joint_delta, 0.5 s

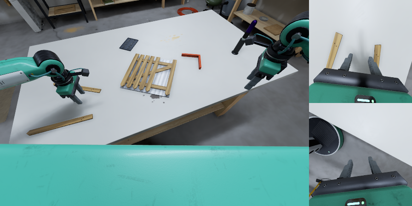R joints 74 75 -64 121 -89 101 -15, 460 -390 204, 0 -1 -100, 86 -50 0, 50. L joints 92 74 -105 122 -97 79 -36, 457 372 87, 0 0 -100, -100 -9 0, 50. Torso joints 571. Base. Camera 121 1 587, 52 0 -85, 1 -100 0

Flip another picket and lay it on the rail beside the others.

R500501500500500499499500 L500499500500500501501500 B490481607
